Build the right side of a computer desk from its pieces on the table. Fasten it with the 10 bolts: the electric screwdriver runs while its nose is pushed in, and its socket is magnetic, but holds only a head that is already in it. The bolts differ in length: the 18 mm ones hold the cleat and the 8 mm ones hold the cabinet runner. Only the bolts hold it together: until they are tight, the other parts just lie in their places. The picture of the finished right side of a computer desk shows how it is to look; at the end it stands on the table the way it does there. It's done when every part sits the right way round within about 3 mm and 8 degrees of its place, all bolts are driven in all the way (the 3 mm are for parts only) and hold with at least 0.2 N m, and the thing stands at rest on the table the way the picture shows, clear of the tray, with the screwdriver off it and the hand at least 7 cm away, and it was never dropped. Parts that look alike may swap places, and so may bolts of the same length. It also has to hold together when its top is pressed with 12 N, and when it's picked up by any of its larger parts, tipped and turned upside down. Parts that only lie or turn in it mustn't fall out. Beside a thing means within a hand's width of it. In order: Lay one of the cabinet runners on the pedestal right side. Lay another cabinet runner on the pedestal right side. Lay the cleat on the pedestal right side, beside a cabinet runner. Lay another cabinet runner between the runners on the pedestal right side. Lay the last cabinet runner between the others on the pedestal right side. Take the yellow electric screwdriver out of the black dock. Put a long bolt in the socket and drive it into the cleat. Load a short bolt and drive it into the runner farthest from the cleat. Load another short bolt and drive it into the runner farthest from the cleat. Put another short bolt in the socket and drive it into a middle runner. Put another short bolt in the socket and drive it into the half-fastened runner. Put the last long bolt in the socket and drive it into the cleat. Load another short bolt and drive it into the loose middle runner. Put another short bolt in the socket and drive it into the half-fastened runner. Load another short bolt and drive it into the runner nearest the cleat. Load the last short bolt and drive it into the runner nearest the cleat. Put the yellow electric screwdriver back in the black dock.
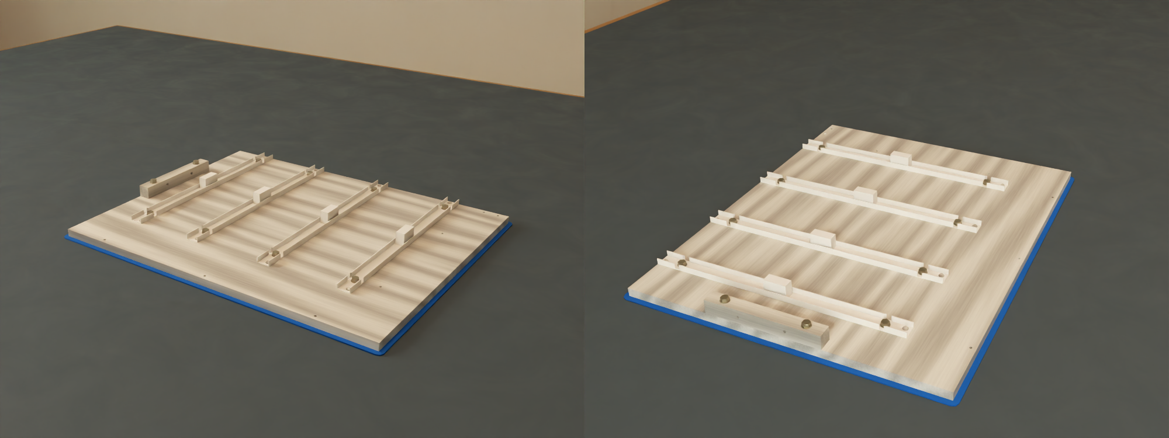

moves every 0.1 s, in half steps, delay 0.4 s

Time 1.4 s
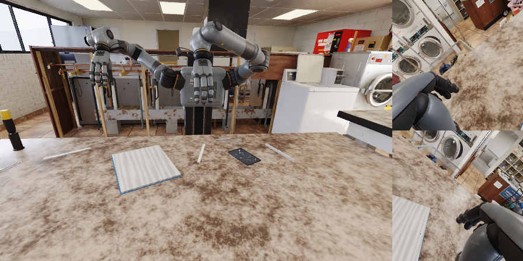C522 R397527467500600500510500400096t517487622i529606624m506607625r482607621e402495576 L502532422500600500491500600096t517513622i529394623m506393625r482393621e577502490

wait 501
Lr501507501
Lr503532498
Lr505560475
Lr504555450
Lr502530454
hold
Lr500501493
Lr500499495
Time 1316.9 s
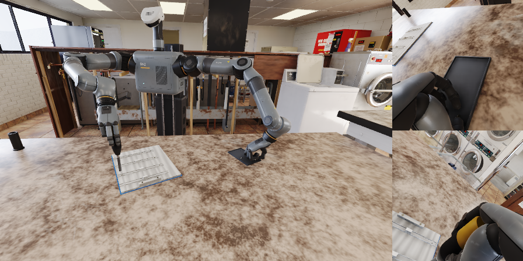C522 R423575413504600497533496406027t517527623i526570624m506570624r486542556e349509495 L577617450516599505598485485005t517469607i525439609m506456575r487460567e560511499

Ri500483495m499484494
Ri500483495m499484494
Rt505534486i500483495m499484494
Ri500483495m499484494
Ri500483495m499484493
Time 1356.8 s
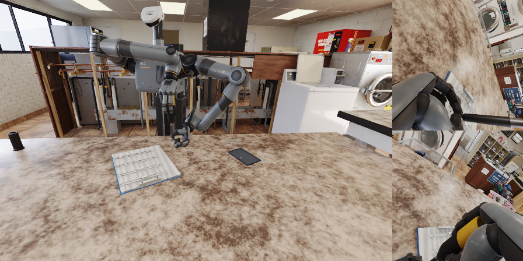C522 R473555453502600496476496403027t517527623i526571625m506570624r486542556e391490485 L472593451420497440452443566000t517460607i524450609m506456570r487459562e555521490

R497498496500512500500i500483495m499484494
R501498498500508500500i500483495m499484494
R504498502500504500500i500483495m499484494
R501498503i500483495m499484494
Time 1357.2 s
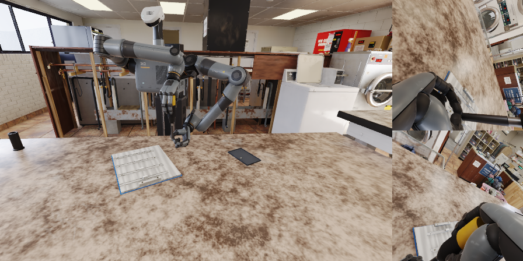C522 R473555453501600495465496407027t517527623i526570624m506570624r486542556e394490485 L473593451420497440452443566000t517460607i524450609m506456570r487459562e555521490

R496496503500496500500i500483495m499484494
R496498498500492500500i500483495m499484494
R498498495500490500500i500483495m499484494 Lt502498499
R498498499500486500500i500483495m499484494
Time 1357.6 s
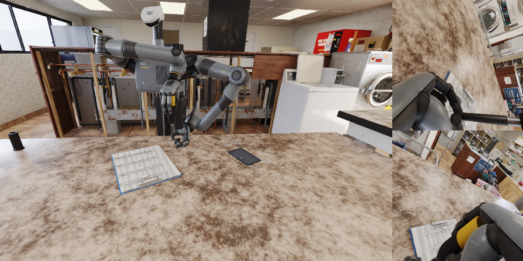C522 R474556453501600495460496409027t517527623i526570624m506570624r486542556e395491485 L473593451420497440452443566000t517460607i524450609m506456570r487459562e555521490

R500500504500486500500i500483495m499484493
R500500504500492500500i500483495m499484493
R499498502i500483495m499484493
R499494502i500483495m499484494
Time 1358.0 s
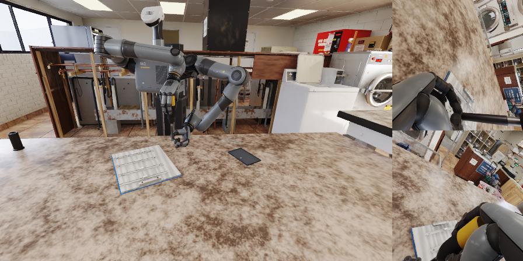C522 R473555452501600495464496407027t517527623i526571625m506570624r486542556e394490485 L472593451420497440452443566000t517460607i524450609m506456570r487459562e555521490

R499490502i500483495m499484494
R499488502i500483495m499484494
R500484500i500483495m499484494 Lt501498499
R498482499i500483495m499484494 Lt500498499
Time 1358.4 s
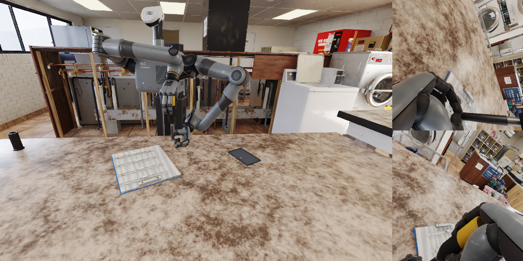C522 R473556453501600495471496404027t517527623i526570624m506570624r486542556e392490485 L473593451420497440452443566000t517460607i524450609m506456570r487459562e555521490

R496484498i500483495m499484494
R497490496i500483495m499484494
R497494496i500483495m499484494
R496496498i500483495m499484494
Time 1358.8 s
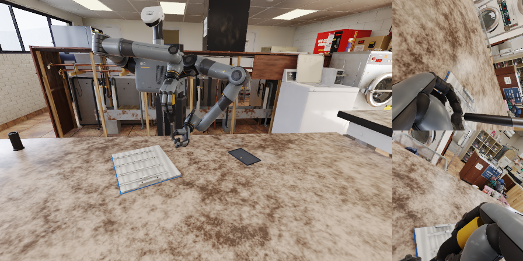C522 R473553453501600495471496405027t517527623i526570624m506570624r486542556e391489485 L473593451420497440452443566000t518460607i524451608m506456570r487459562e555521490

Ri500483496m499484494
Ri500483496m499484494
Ri500483495m499484494
Ri500483495m499484494
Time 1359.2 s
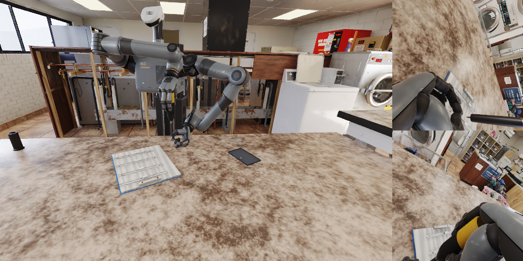C522 R472552452501600495471496405027t517527623i526571624m506570624r486542556e391488486 L473593451420497440452443566000t518460607i524451608m506456570r487459562e555521490

Ri500483495m499484493
Ri500483495m499484493
Ri500483495m499484493
Ri500483495m499484494
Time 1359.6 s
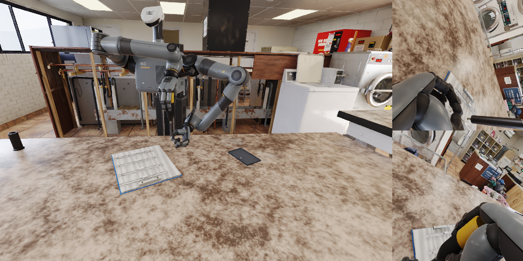C522 R472552452501600495471496404027t517527623i526571625m506570624r486542556e391488486 L473593451420497440452443566000t518460607i524451608m506456570r487459562e555521490

Ri500483495m499484494
Ri500483495m499484494
Ri500483495m499484494
Ri500483495m499484494
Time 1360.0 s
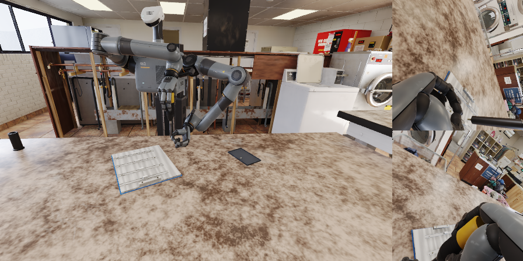C522 R472552452501600495471496405027t517527623i526571625m506570624r486542556e391488486 L473593451420497440452443566000t518460607i524451608m506456570r487459562e555521490

Ri500483495m499484494
Ri500483495m499484494
Ri500483495m499484494
Ri500483495m499484494
Ri500483495m499484494
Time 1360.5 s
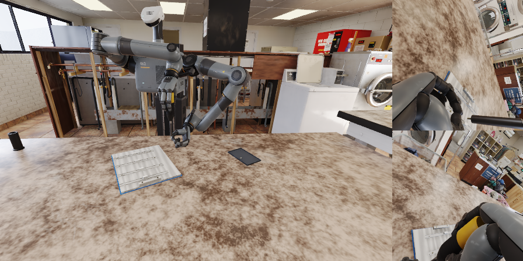C522 R472552452501600495471496405027t517527623i526571625m506570624r486542556e391488486 L473593451420497440452443566000t518460607i524451608m506456570r487459562e555521490

Ri500483495m499484494
Ri500483495m499484494
Ri500483495m499484494
Ri500483495m499484494
Ri500483495m499484494
Ri500483495m499484494
Ri500483495m499484494
Ri500483495m499484494
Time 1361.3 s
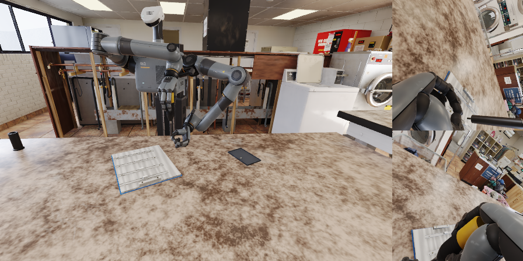C522 R472552452501600495471496405027t517527623i526571625m506570624r486542556e391488486 L473593451420497440452443566000t518460607i524451608m506456570r487459562e555521490

Ri500483495m499484494
Ri500483495m499484494
Ri500483495m499484494
Ri500483495m499484494
Ri500483495m499484494
Ri500483495m499484493
Ri500483495m499484493
Ri500483495m499484494
Ri500483495m499484494
Ri500483495m499484494
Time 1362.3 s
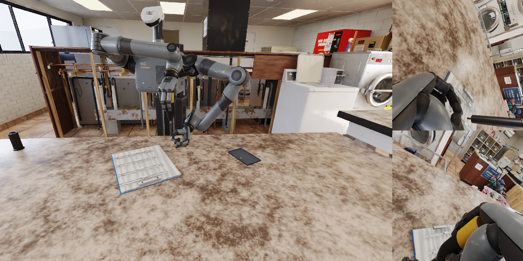C522 R472552452501600495471496405027t517527623i526571625m506570624r486542556e391488486 L473593451420497440452443566000t518460607i524451608m506456570r487459562e555521490

Ri500483495m499484494
Ri500483495m499484494
Ri500483495m499484494
Ri500483495m499484494
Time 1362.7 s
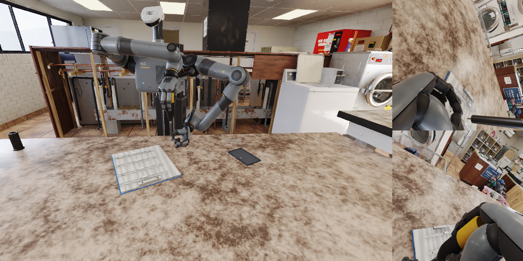C522 R472552452501600495471496405027t517527623i526571625m506570624r486542556e391488486 L473593451420497440452443566000t518460607i524451608m506456570r487459562e555521490

Ri500483495m499484494
Ri500483495m499484494
Ri500483495m499484494
Ri500483495m499484494
Ri500483495m499484494
Ri500483495m499484494
Ri500483495m499484494
Ri500483495m499484494
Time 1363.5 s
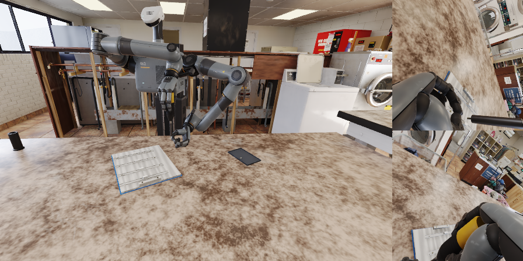C522 R472552452501600495471496405027t517527623i526571625m506570624r486542556e391488486 L473593451420497440452443566000t518460607i524451608m506456570r487459562e555521490

Ri500483495m499484494
Ri500483495m499484494
Ri500483495m499484493
Ri500483495m499484493
Ri500483495m499484494
Ri500483495m499484494
Ri500483495m499484494
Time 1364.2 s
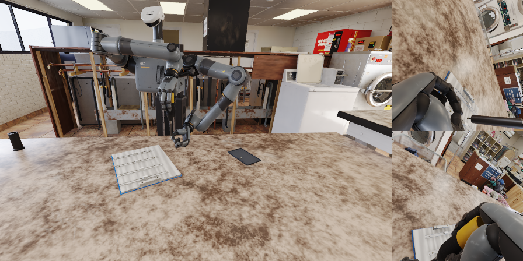C522 R472552452501600495471496405027t517527623i526571625m506570624r486542556e391488486 L473593451420497440452443566000t518460607i524451608m506456570r487459562e555521490

Ri500483495m499484494
Ri500483495m499484494
Ri500483495m499484494
Ri500483495m499484494
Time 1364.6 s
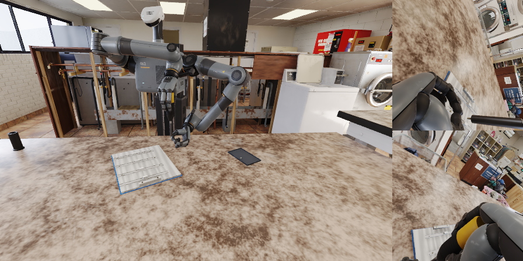C522 R472552452501600495471496405027t517527623i526571625m506570624r486542556e391488486 L473593451420497440452443566000t518460607i524451608m506456570r487459562e555521490

Ri500483495m499484494
Ri500483495m499484494
Ri500483495m499484494
Ri500483495m499484494
Ri500483495m499484494
Ri500483495m499484494
Ri500483495m499484494
Ri500483495m499484494
Ri500483495m499484494
Ri500483495m499484493
Ri500483495m499484493
Ri500483495m499484494
Ri500483495m499484494
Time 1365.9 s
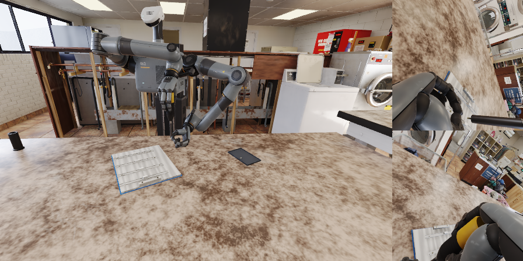C522 R472552452501600495471496405027t517527623i526571625m506570624r486542556e391488486 L473593451420497440452443566000t518460607i524451608m506456570r487459562e555521490

Ri500483495m499484494
Ri500483495m499484494
Ri500483495m499484494
Ri500483495m499484494
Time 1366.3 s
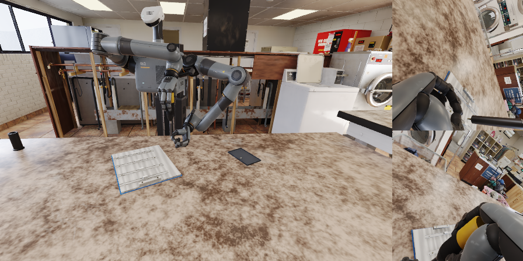C522 R472552452501600495471496405027t517527623i526571625m506570624r486542556e391488486 L473593451420497440452443566000t518460607i524451608m506456570r487459562e555521490

Ri500483495m499484494
Ri500483495m499484494
Ri500483495m499484494
Ri500483495m499484494
Ri500483495m499484494
Ri500483495m499484494
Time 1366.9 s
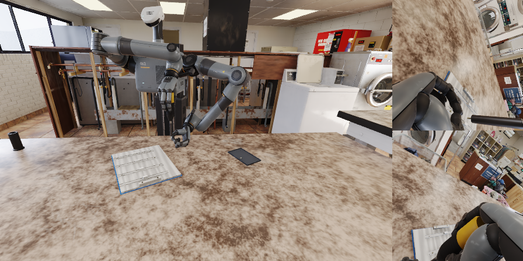C522 R472552452501600495471496405027t517527623i526571625m506570624r486542556e391488486 L473593451420497440452443566000t518460607i524451608m506456570r487459562e555521490

Ri500483495m499484494
Ri500483495m499484494
Ri500483495m499484494
Ri500483495m499484494
Ri500483495m499484494
Ri500483495m499484493
Ri500483495m499484493
Ri500483495m499484494
Ri500483495m499484494
Ri500483495m499484494
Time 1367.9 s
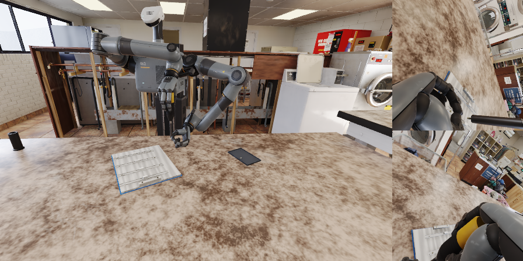C522 R472552452501600495471496405027t517527623i526571625m506570624r486542556e391488486 L473593451420497440452443566000t518460607i524451608m506456570r487459562e555521490

Ri500483495m499484494
Ri500483495m499484494
Ri500483495m499484494
Ri500483495m499484494
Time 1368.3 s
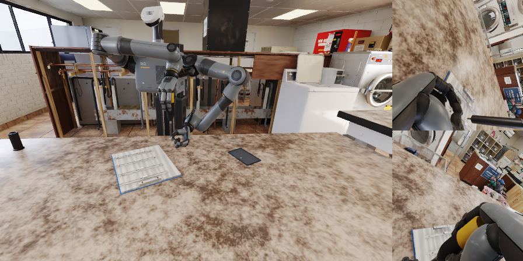C522 R472552452501600495471496405027t517527623i526571625m506570624r486542556e391488486 L473593451420497440452443566000t518460607i524451608m506456570r487459562e555521490

Ri500483495m499484494
Ri500483495m499484494
Ri500483495m499484494
Ri500483495m499484494
Ri500483495m499484494
R500494500i500483495m499484494 L505502504i500500499
R499490502i500483495m499484494 L516506512t500502500i500497500m500500502r500500502
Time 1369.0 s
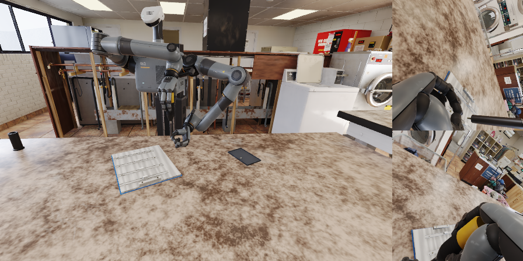C522 R472552452501600495471496405027t517527623i526571625m506570624r486542556e391488486 L473593451420497440452443566000t518460607i524451608m506456570r487459562e555521490

R498486499i500483495m499484494 L533508514503494499500t500505501i501492501m500500504r500501504
R493484492i500483495m499484493 L552506503506484492500t500506501i501491501m500500504r500501504
R485490481i500483495m499484493 L567504486511474487500m500500503
R476500471i500483495m499484494 L575502470515462483500
R471510464i500483495m499484494 L576498459520454481500
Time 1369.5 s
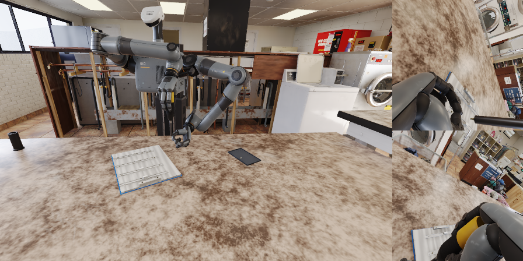C522 R472551452501600495471496405027t517527623i526571625m506570624r486542556e391488486 L474594452420497440452443566000t518460607i524450608m506456570r487459562e555521491

R467512462i500483495m499484494 L575496456525450481500t500501500
R466512461i500483495m499484494 L574498458527448482500
R467512457i500483495m499484494e476518499 L571500459529448485500
R469514458i500483495m499484494 L568502462530448488500e492480485
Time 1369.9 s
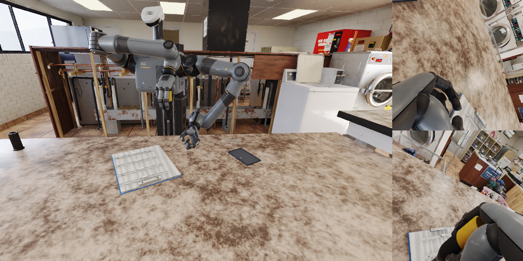C522 R469550448501600495471496404027t517527623i526571625m506570624r486542556e388488486 L489596449434509426435443551000t518466608i525441609m506456575r487460566e558516495

R467512457i500483495m499484494 L565504467531446491500
R466510457i500483495m499484494 L564502469532446493500
R468512460i500483495m499484494 L560504473532448498500
R468510460i500483495m499484494 L555502478531448500500
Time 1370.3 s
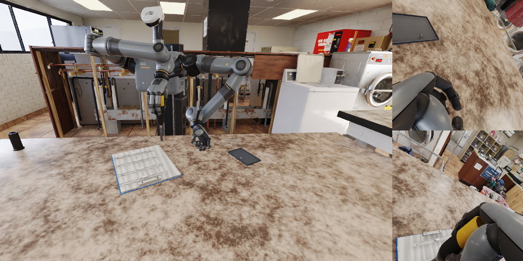C522 R462553439501600496471496404027t517527623i526571625m506570624r486542556e383490485 L506596439468532411416446511002t517467608i525441609m506456575r487460566e559510497

R468512460i500483495m499484494e484518501 L553502481532448502500
R467514457i500483495m499484493 L550504484532448507500
R466514459i500483495m499484494 L550504489531446510500
R466514459i500483495m499484494 L547502494531446515500e485488480
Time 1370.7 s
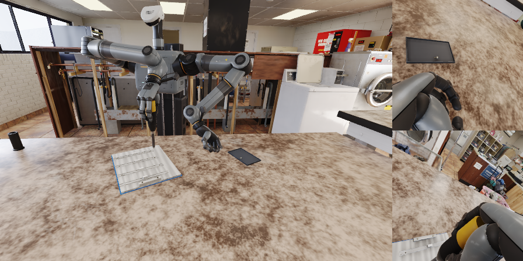C522 R454557428501600496471496404027t517527623i526571625m506570624r486542556e378493485 L524598432508556418421454460002t517467608i525441609m506456575r487460566e556506492

R468516456i500483495m499484494 L546502502530448517500
R469514454499500502500i500483495m499484494 L544502506527450518500
R471516459i500483495m499484494 L541502511523450520500
R470514461i500483495m499484494 L540502515522448524500
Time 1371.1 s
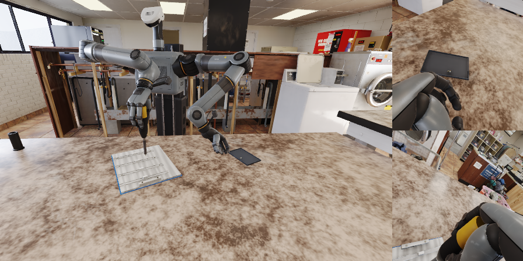C522 R447561419501600496471496404027t517527623i526571625m506570624r486542556e375497485 L536600430533575442447464423002t517467608i525441609m506456575r487460566e554504488

R468512460i500483495m499484494 L539504521521448526500
R470512461i500483495m499484494 L534504526517448528500
R476516466i500483495m499484494 L531504533513448528500
R482520473i500483495m499484494 L532506540510450529500
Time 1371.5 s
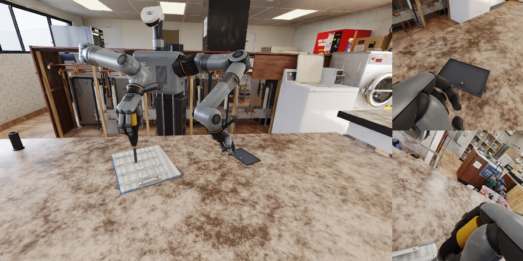C522 R441564410500600496471496404027t517527623i526571625m506570624r486542556e375499485 L545601433538587468480474405002t517467608i525441609m506456575r487460566e553503487

R488524483i500483495m499484494 L529508545509450531500
R491524491i500483495m499484493 L526514546506452529500
R495522497i500483495m499484493 L519528543503458526500
R497520501i500483495m499484494 L514536536501470521500
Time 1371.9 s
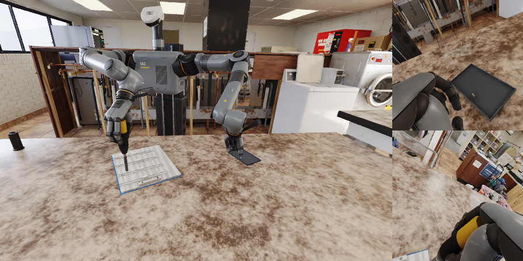C522 R434569400501600496471496404027t517527623i526571625m506570624r486542556e376504485 L553603440523597495528488405002t517467608i525441609m506456575r487460566e555504489

R499516502i500483495m499484494 L504536520500486509500
R500510500i500483495m499484494 L499528506499496502500
Ri500483495m499484494 L497514501
Ri500483495m499484494
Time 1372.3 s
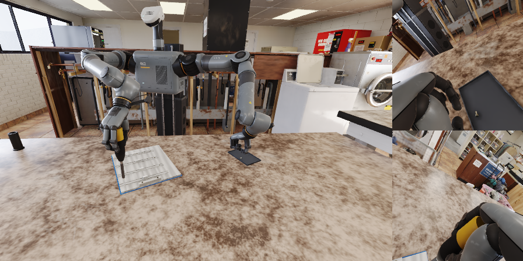C522 R433575398501600496471496404027t517527623i526571625m506570624r486542556e376507484 L557608450503600503560501420002t517467608i525441609m506456575r487460566e557505493

Ri500483495m499484494
Ri500483495m499484494 L501498503
Ri500483495m499484494
Ri500483495m499484494
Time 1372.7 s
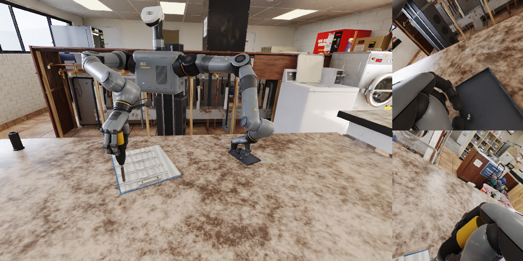C522 R433577398501600495471496404027t517527623i526571625m506570624r486542556e377507484 L557613451500600503563503422002t517467608i525441609m506456575r487460566e557508492

Ri500483495m499484494
Ri500483495m499484494
Ri500483495m499484494
Ri500483495m499484494
Ri500483495m499484494
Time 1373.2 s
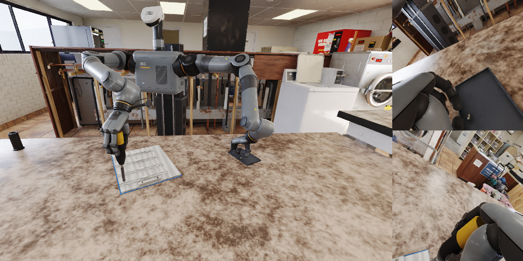C522 R433577398501600495471496404027t517527623i526571625m506570624r486542556e377507484 L557612451500600503562502422002t517467608i525441609m506456575r487460566e557507492

Ri500483495m499484494
Ri500483495m499484494
Ri500483495m499484494
Ri500483495m499484494
Ri500483495m499484494
Ri500483495m499484494
Ri500483495m499484494
Ri500483495m499484494
Ri500483495m499484494
Ri500483495m499484494
Ri500483495m499484494
Ri500483495m499484494
Ri500483495m499484494
Ri500483495m499484494
Ri500483495m499484494
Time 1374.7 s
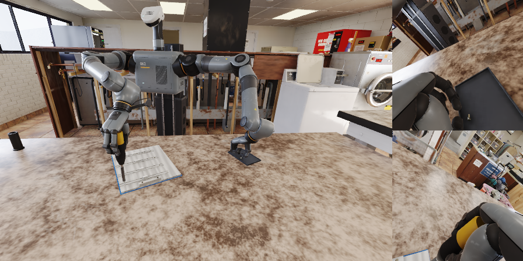C522 R433577398501600495471496404027t517527623i526571625m506570624r486542556e377507484 L557612451500600503562502422002t517467608i525441609m506456575r487460566e557507492

Ri500483495m499484494
Ri500483495m499484494
Ri500483495m499484494
Ri500483495m499484494
Ri500483495m499484494
Ri500483495m499484494
Ri500483495m499484494
Ri500483495m499484494
Ri500483495m499484494
Ri500483495m499484494
Ri500483495m499484494
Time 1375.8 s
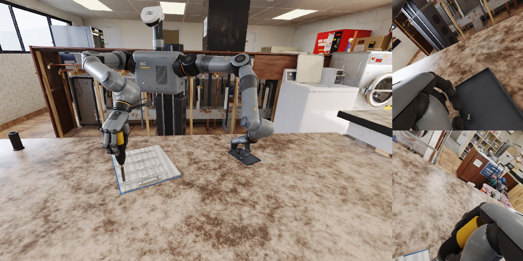C522 R433577398501600495471496404027t517527623i526571625m506570624r486542556e377507484 L557612451500600503562502422002t517467608i525441609m506456575r487460566e557507492

Ri500483495m499484494
Ri500483495m499484494
Ri500483495m499484494
Ri500483495m499484494
Ri500483495m499484494
Ri500483495m499484494
Ri500483495m499484494
Ri500483495m499484494
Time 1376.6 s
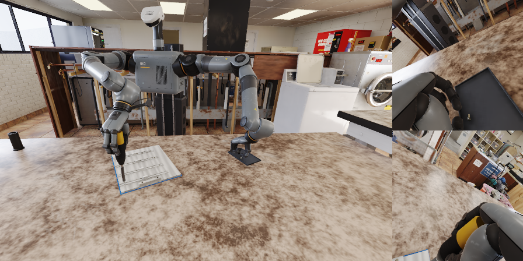C522 R433577398501600495471496404027t517527623i526571625m506570624r486542556e377507484 L557612451500600503562502422002t517467608i525441609m506456575r487460566e557507492

Ri500483495m499484494
Ri500483495m499484494
Ri500483495m499484494
Ri500483495m499484494
Ri500483495m499484494
Ri500483495m499484494
Ri500483495m499484494
Ri500483495m499484493
Ri500483495m499484493
Ri500483495m499484494
Ri500483495m499484494
Ri500483495m499484494
Ri500483495m499484494
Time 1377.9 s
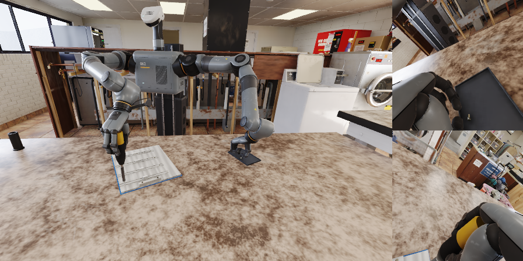C522 R433577398501600495471496404027t517527623i526571625m506570624r486542556e377507484 L557612451500600503562502422002t517467608i525441609m506456575r487460566e557507492

Ri500483495m499484494
Ri500483495m499484494
Ri500483495m499484494
Ri500483495m499484494
Ri500483495m499484494
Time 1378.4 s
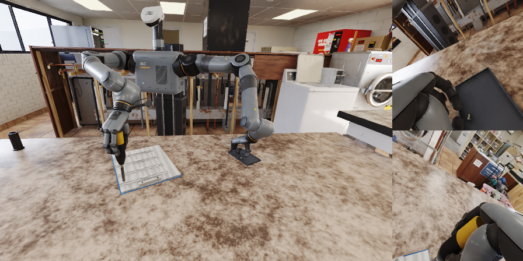C522 R433577398501600495471496404027t517527623i526571625m506570624r486542556e377507484 L557612451500600503562502422002t517467608i525441609m506456575r487460566e557507492

Ri500483495m499484494
Ri500483495m499484494
Ri500483495m499484494
Ri500483495m499484494
Ri500483495m499484494
Ri500483495m499484494
Ri500483495m499484494
Ri500483495m499484494
Ri500483495m499484494
Ri500483495m499484494
Ri500483495m499484494
Ri500483495m499484494
Ri500483495m499484494
Ri500483495m499484494
Ri500483495m499484494
Ri500483495m499484494
Ri500483495m499484494
Ri500483495m499484494
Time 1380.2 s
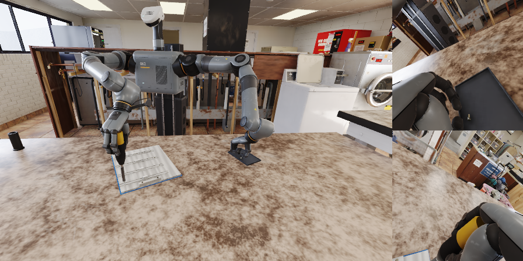C522 R433577398501600495471496404027t517527623i526571625m506570624r486542556e377507484 L557612451500600503562502422002t517467608i525441609m506456575r487460566e557507492

Ri500483495m499484494
Ri500483495m499484494
Ri500483495m499484494
Ri500483495m499484494
Ri500483495m499484494
Ri500483495m499484494
Ri500483495m499484494
Ri500483495m499484493
Ri500483495m499484493
Ri500483495m499484494
R499498502i500483495m499484494
R500502500i500483495m499484494
R498504499i500483495m499484494
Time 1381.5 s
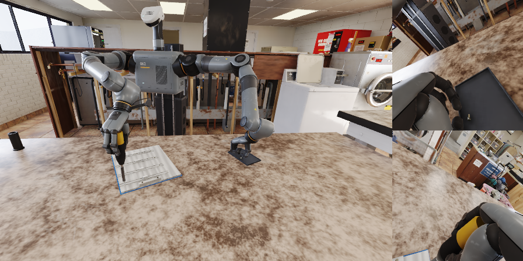C522 R433577398501600495471496404027t517527623i526571625m506570624r486542556e377507484 L557612451500600503562502422002t517467608i525441609m506456575r487460566e557507492

R500504500i500483495m499484494
R498504499i500483495m499484494
R499504502i500483495m499484494
Ri500483495m499484494
